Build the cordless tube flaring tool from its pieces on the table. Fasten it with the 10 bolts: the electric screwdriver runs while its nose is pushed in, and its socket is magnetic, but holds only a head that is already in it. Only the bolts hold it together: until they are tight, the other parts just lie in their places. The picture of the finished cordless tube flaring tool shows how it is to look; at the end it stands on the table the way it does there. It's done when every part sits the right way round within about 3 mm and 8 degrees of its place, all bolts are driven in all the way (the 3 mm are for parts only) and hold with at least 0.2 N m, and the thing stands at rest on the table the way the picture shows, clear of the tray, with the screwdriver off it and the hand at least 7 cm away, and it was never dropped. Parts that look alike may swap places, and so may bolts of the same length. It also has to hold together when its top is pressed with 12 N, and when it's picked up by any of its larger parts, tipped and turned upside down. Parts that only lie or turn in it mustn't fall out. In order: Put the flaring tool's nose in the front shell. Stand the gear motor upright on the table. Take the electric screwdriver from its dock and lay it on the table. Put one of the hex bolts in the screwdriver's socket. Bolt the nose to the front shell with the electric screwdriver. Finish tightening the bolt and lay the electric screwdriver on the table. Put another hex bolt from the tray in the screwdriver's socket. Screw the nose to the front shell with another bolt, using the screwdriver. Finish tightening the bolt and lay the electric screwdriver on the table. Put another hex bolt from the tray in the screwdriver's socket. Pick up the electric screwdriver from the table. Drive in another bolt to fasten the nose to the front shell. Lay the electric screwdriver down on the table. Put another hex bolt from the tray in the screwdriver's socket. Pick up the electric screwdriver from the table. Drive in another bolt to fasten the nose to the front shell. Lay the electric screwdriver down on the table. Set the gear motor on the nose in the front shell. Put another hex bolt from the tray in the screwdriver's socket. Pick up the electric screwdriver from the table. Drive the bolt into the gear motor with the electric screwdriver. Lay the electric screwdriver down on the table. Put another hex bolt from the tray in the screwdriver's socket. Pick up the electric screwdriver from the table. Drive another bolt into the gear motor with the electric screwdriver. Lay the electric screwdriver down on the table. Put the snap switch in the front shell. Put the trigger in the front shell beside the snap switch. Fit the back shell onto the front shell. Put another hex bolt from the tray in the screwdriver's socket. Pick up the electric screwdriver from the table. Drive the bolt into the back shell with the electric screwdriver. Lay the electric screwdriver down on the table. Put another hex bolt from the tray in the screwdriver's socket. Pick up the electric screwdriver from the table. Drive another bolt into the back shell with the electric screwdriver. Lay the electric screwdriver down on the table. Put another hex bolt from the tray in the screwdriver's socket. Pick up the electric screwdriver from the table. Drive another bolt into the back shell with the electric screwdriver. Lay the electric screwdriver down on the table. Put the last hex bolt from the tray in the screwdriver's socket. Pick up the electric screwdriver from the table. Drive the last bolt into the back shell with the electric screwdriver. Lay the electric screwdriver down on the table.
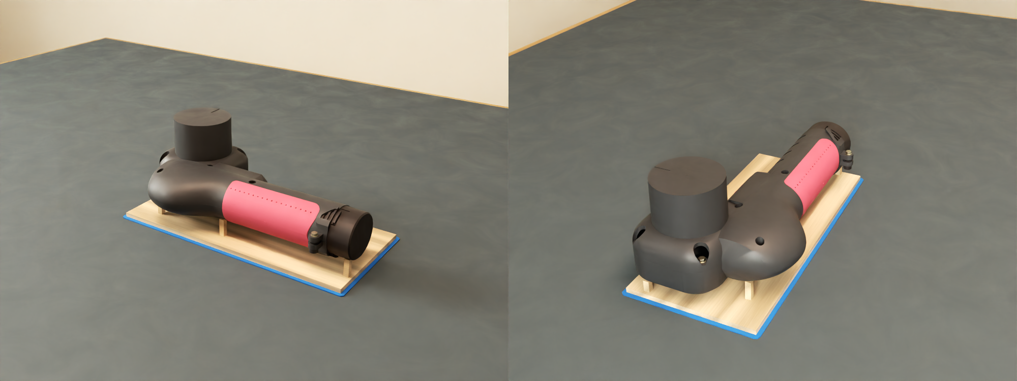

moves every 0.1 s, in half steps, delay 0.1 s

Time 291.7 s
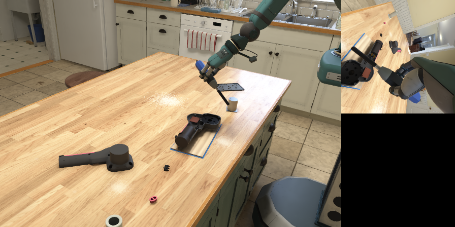C528 R543607536469588536423498437021t516527624i524563625m507563624e637493545

R485542599485536491500
R487540599485536493500
R493538598485536493500
R497540596484538495500m500488494
R499542596482538496500t502526491
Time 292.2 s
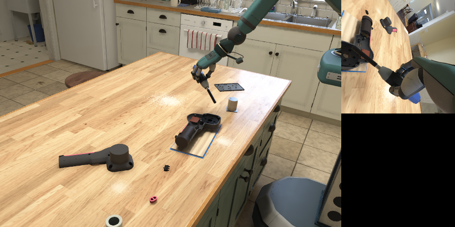C528 R541620562490595529405499468021t515527624i524564625m506564625e627502558

R500542594484538497500
R502542595484538497500
R503542597484538499500
R506544595482540500500
R508546591482540502500
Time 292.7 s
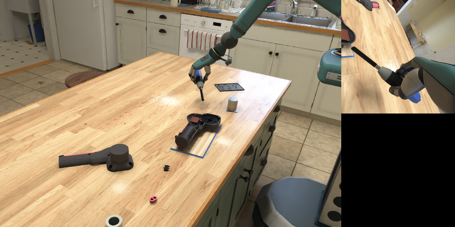C528 R541631583500599517400500499021t515527624i524564625m506564624e623509567

R510552587482540504500
R513560583484540505500
R506572571488532503500
R499580554492520503500i498485494
R497566534498510502500
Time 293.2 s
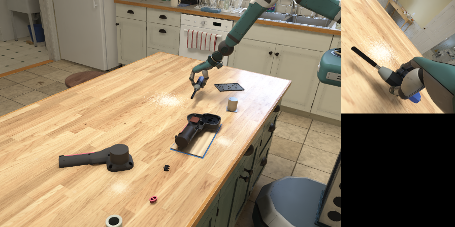C528 R543649605500600500406500535021t515527624i524563625m506564624e618526581

R499542516
R499518506
R500510502t503526491
hold
R500500500
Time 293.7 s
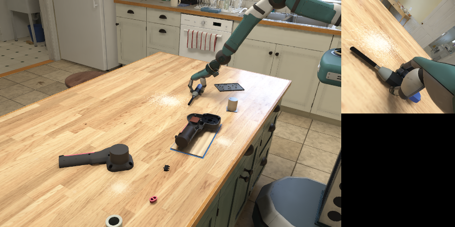C528 R542658609500600500407500537021t515527624i524563624m506563624e617532583

hold
hold
Rt504526491
Rt504525492i498486495m499488495
R500502500t502512497i499493498m499494498
Rt500499500i500501500m500501500
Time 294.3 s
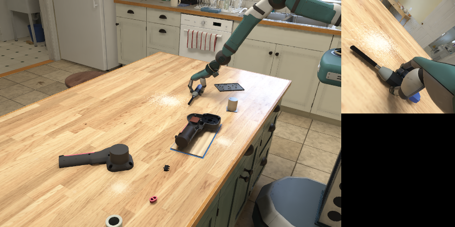C528 R542658609500600500407500537021t515527624i525563624m506564624e617533583

Rt500498500i500502500m500502500
R502500500t500496500i500504500m501504500
Rt500488500i500512500m500512500
Rt500481500i501520500m500520500
Rt501481500i499515500m500515500
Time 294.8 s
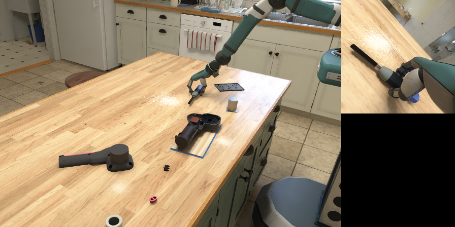C528 R542658608500600500407500537045t515516624i525576625m506577625e617532583

Rt500492500i499507500m500507500
Rt500500501
Rt500504500
Rt500503500
hold
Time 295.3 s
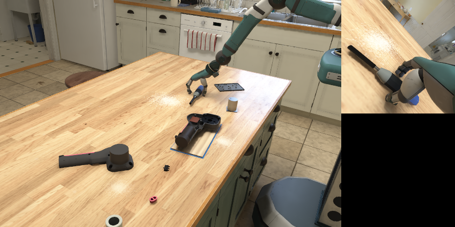C528 R542658608500600500407500537059t515510624i524583625m506584625e617532583

R500484500
R500456498
R500446498
R498454500
R498476502
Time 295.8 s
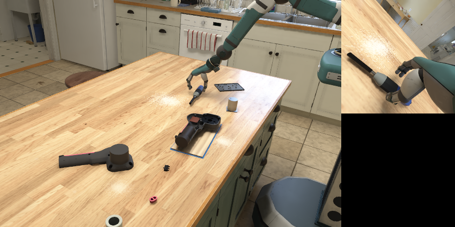C528 R543650608499600500407499537058t515510624i524583625m506584625e618527582

R498488502
hold
hold
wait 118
Ri499501501m500499500
Rt500495501i498507501m499489497
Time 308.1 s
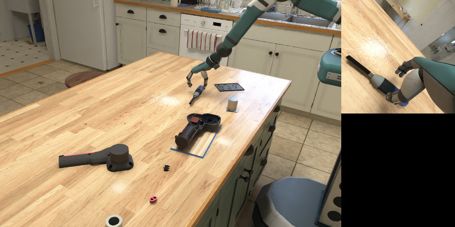C528 R542648608500600500407500537058t515510624i524583625m506584625e619524582

Rt500487501i495515501m499468479
Rt500481500i494518499m499463461
Rt501483498i494514497m500474456
Ri498507498m500491474
Rt500496499i498503499m501498487
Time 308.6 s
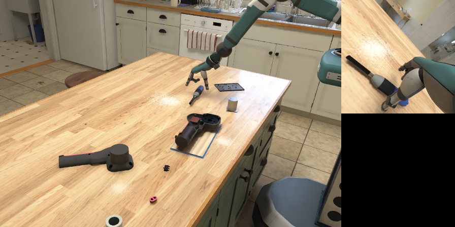C528 R542648608500600500407500537069t515489624i517603625m505544579e619524582

Rm501500495
hold
hold
hold
R511488509500504500500
R524474518500506500500t500503501i499497501
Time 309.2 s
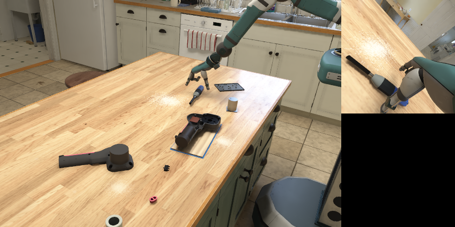C528 R542648608500600500407500537071t515488623i516605624m506544574e619524582

R547470536498512502500t500511501i499488501
R568480550498518502500t500511501
R579488561498520502500t500512500i500488497
R580490565498522502500t500509496i500489489
R582490568498524502500t500511490i501487483
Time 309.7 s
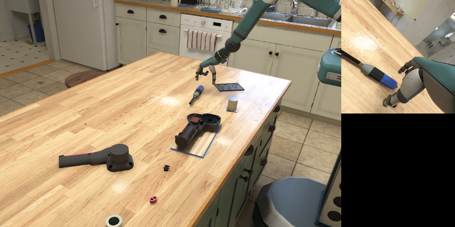C528 R557642620498600499413499549050t515501624i515589624m506544574e628515588

R584494566498524502500t500512483i501489486
R587494564498524502500t500509486i501490492
R591496564498524502500t501511491i501490498
R591494564500526504500t501511497i501488500
R589494564500526504500t502510499i501495500
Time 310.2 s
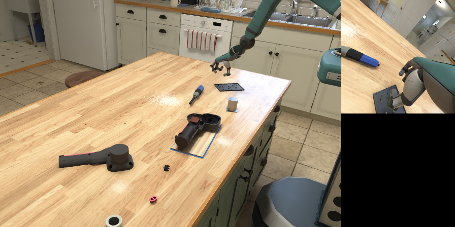C528 R577640634495600497424498565026t516517608i517572608m506544574e635510596

R589492562498526504500t501509500i501495500
R591494560498526502500i501497500
R580500553500522502500t500505500i500497500
R565510542500518502500t499498498i500496498m500500499
R545520530500512500500t500505496i501490495m500500497
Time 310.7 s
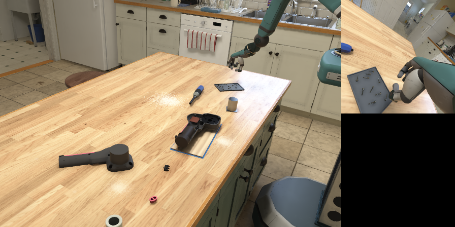C528 R598639649491600498441496581009t517530607i518564608m506544574e646507604

R530522521500508500500t501511494i503485492
R517516512i502489495m500500497
Rt500496503i498508504m500500502
R502500502t500493504
Ri498510505
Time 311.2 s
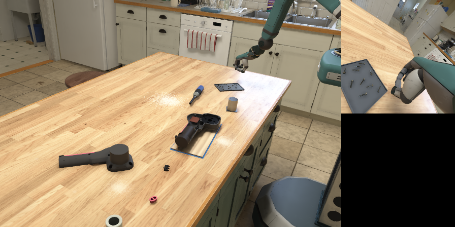C528 R605643653490599498447496585000t518535604i519556605m507544572e648509608

hold
hold
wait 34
R498504496500498500500i500501500
R497514486500494498500
R494524473502490496500
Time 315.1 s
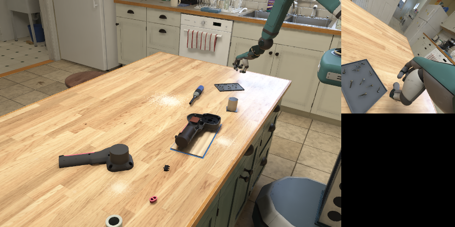C528 R605643653490600498446496584007t518531606i518563608m507544574e647510608

R491532465505486494500
R488538457505482494500
R488542453505480494500
R490544453505482494500
R490546459504484496500
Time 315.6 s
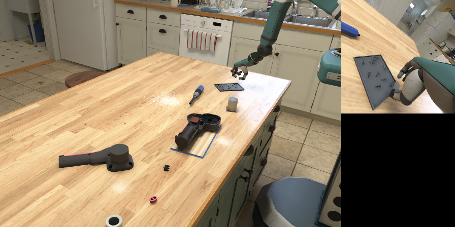C528 R603652644495600501436496576007t518531606i518563608m507544574e642515608

R493544469504488496500
R496534482
R499522494500498500500
R498512498
R498508498
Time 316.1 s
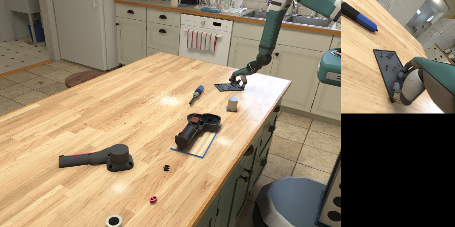C528 R602661637497600503429496570007t518531606i518563608m507544574e637523608

hold
hold
Rt500504500i500495500
hold
Rt501504500
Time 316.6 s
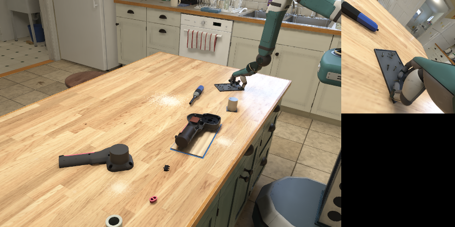C528 R602662637497600503429496570005t517532606i518561608m507544574e637523608

Rt501503500i501495500
hold
Rt500501500i500495500
Rt500497500i500495500
Rt500499500i500499500
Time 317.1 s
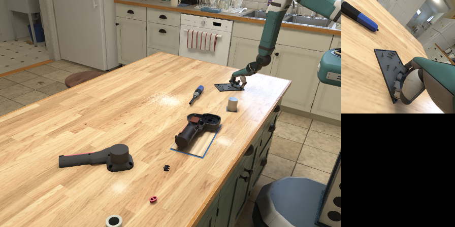C528 R601662637497600503429496570000t517535606i519554608m507544574e637523608

Rt500502499i500498499m500500499
Rt501505498i501498498m500500497
Ri501497498
Rt501504499m500500497
Rm500500497
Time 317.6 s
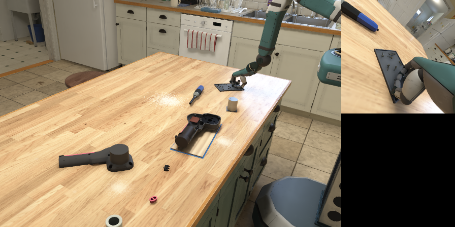C528 R602662637497600503429496570000t518537605i520551606m507544571e637524608

Rm500500497
Rt500503499i500497499m500500497
Rm500500497
Rm500500497
R502502502m500500497
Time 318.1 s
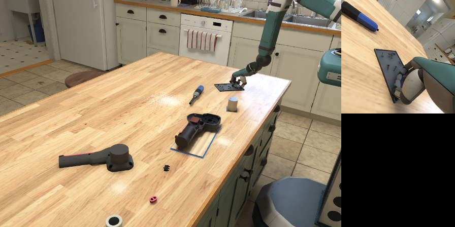C528 R602662637497600503429496570000t518538605i519551606m507544567e637524608

Rm500500497
Rt500502500i500498500m500501498
Rm500501500
Rm500500502
Rt500502499
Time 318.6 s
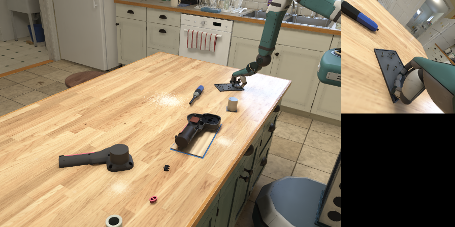C528 R602662637497600503429496570000t518538605i519551607m507545563e637523608

R500502500
R500500502
hold
R500498500t500503499i501497499m500500501
R500494500
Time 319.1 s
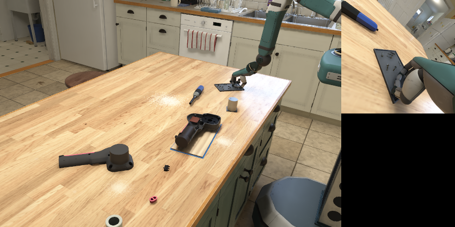C528 R602662638497600503429496570000t518538606i519551607m507544565e637523608

R500490500
R500486498t500505498i500496498m500500499
R500484498m500500498
R500488500
Rm500501498
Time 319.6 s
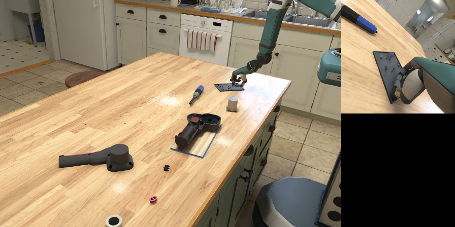C528 R602659637497600503429496570000t518538606i519550607m507544565e638521607

hold
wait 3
R499488494
R499474484500498500500
R499468462496498502500
R501472440492500503500
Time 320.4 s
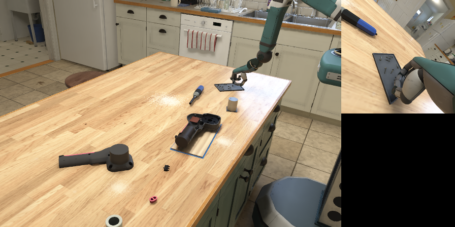C528 R602655635497600502428496570000t518538606i519550608m507545563e638516604

R501488426490502505500
R503504424487504507500
R500524428489504507500
R498540434490500505500
R496542449
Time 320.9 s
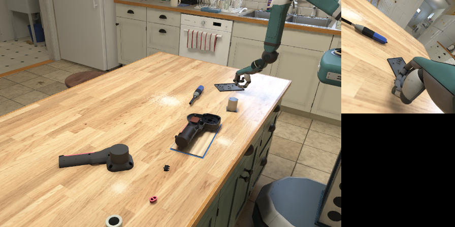C528 R602654619492600494430498571000t518538606i519550608m507545563e634515599

R497534472
R497522488500498500500
R499514494500498500500
R498508498t500502499i500498499
Rt500499500i500501500
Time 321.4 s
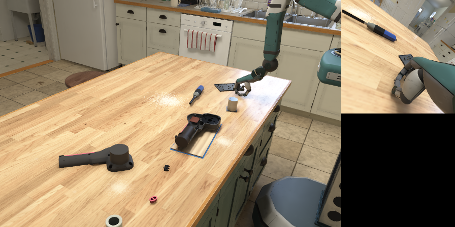C528 R601662611491599491429500570000t518538606i519550608m507545563e629522598

Rt500497500i500503500
Rt500495500i499505500
Rt500490501i498512500m500500502
Rt500490502i499510500m500498507
Rt500491502i499506500m500498507
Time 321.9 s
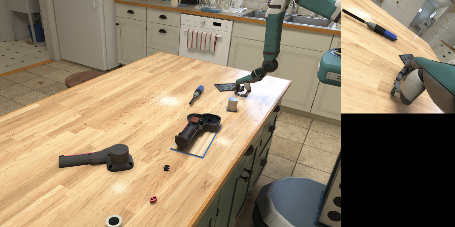C528 R601663611491599491429500570002t517534606i519556607m507545563e629523598

Rt500494500m499499507
R500500498m499500505
Rm500500502
R500500500t500499500m500500502
Rt500504500
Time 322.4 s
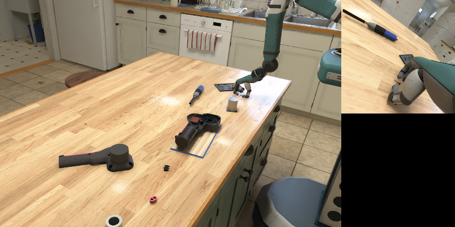C528 R601662611491599491429500570013t518525606i518563608m506543573e629523598

Rt500506499
Rt500507499
R500492500
R498474500t500502500
R498470502t500500501
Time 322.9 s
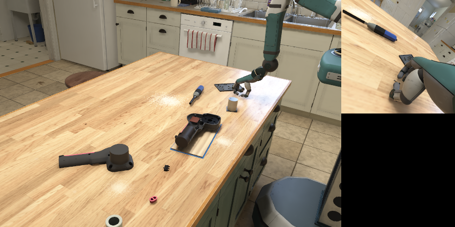C528 R601661611491599491429500570006t518531606i518563608m506543574e629522598

R500482502
hold
R500500500
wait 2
R497496506
R487480531504500500500
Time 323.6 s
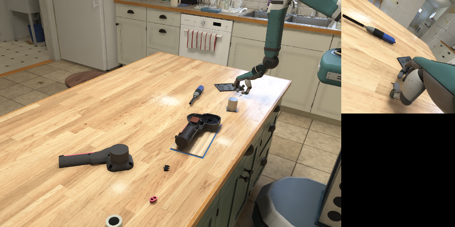C528 R601658611491599491429500570006t518531607i518563608m506543574e631518597

R479464554506502501500
R481464555506502501500
R486472541506500501500
R494486524504500500500
hold
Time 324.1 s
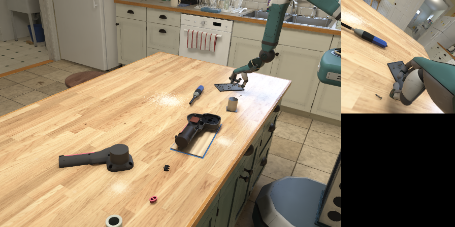C528 R597651621491599496429497571006t518531607i518563608m506543574e635513598

hold
R500500500
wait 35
Rt500501500i500499500
R503504492498500500500t500502499
R506510482496500500500t500504499i500497499m500500497
R513518469494502499500t500503499
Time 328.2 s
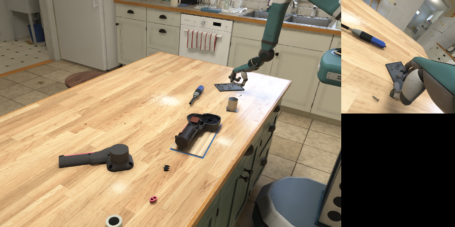C528 R597652621491599495430497571004t518533606i518562607m506543573e635513598

R520526458492502499500m500500497
R520534454492500499500t500499501i500501501m500500502
R516538455492500499500t500498501
R509536469
R503528486m500501502
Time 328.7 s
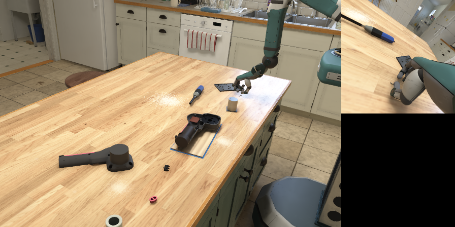C528 R602660611492599489430502572004t518533606i518561608m506543573e630520597

R500518498
R500510500
R500506500
Rt500501500i500499500
Rt500505500i500495500
hold
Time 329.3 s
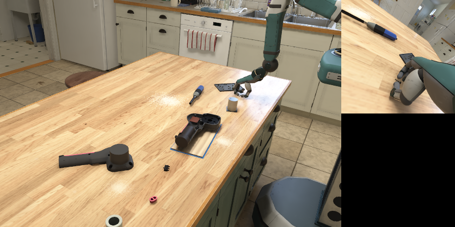C528 R602663610491599489430502572005t518533606i518561608m506544574e629522598

hold
Ri501495500
hold
Rt500496500i501495500
R500502500t500497500i499500500
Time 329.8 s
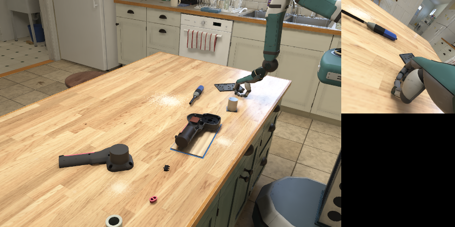C528 R601663610491599489430502572000t518538606i519554607m506544574e629522598

Rt500500499i500499499m500500499
Rt500503499i500498499m500500497
hold
Rm500500497
Rt500502500i500499500m500500497
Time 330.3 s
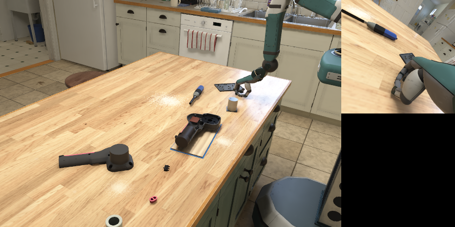C528 R601663610492599489430502572000t518538605i519552606m506544572e629522598

Ri500498500m500500497
Rm500500497
R500498500t500502499m500500497
R500498500t500503499i500498499m500500497
R500494500m500500497
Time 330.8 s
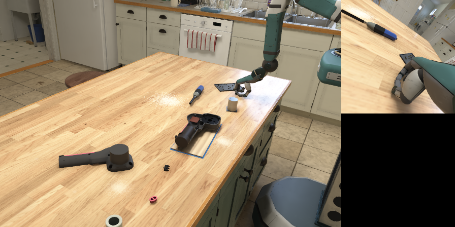C528 R601662610492599489430502572000t518538606i519552607m507544567e629522598

R500492500i500497498
R500488500
R500486502
R500486502
hold
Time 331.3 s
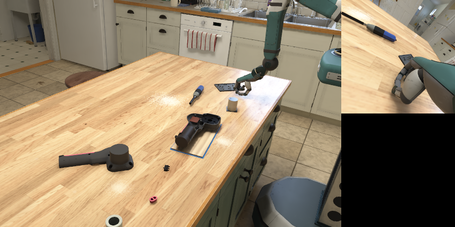C528 R601660610492599489430502572000t518539606i519552607m507544565e630519597

hold
R500500500
hold
hold
Ri501497498
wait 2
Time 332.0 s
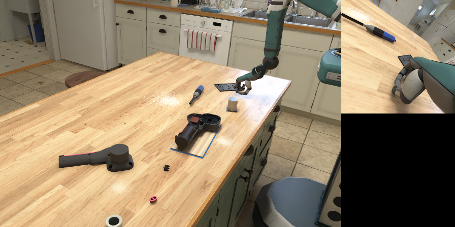C528 R601659610492599489430502572000t518539606i519552607m507544565e630519597

hold
hold
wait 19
Rt501502499
hold
hold
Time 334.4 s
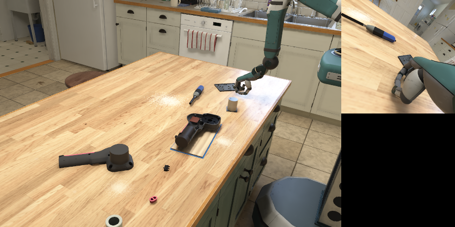C528 R601659610492599489430502572000t518539606i520552607m507544565e630519597

hold
hold
R500498500t500503499i500496498
R490482495500498500500t500504499m500501499
R479464486500494500500
R454460474504488504500t501504498i501496497m500501499
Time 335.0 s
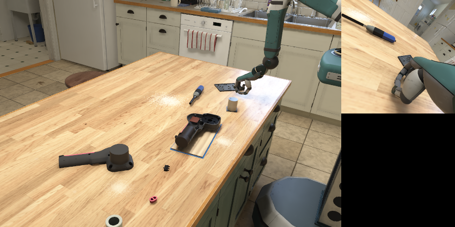C528 R601658610492599489430502571000t518539606i519551608m507544564e630518596

R433468466507482511500m500500499
R415482458509480515500
R410494454509480517500
R410500450508480519500
R410498448508480519500
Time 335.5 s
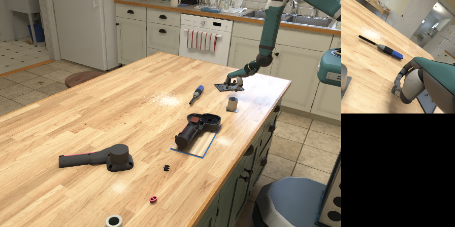C528 R583651602484598493421491560000t518539606i519552607m507545563e626515586

R415494444506482519500
R419494441506482519500
R419494437505482516500
R420494435505482516500
R422494433505482516500
